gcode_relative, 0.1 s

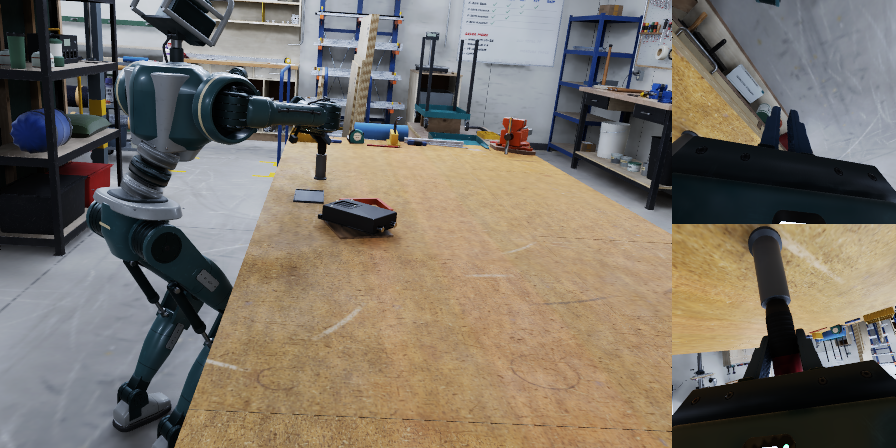R 652 36 143, 78 14 -61, -17 98 0, 33. L 439 270 140, 0 0 -100, -1 100 0, 12. Base. Camera -898 -1514 511, 70 65 -30, 70 -71 6

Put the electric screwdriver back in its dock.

T1 G91 G1 X0.0 Y0.1 Z0.0 A-0.5 B0.1 C0.0 S0.0
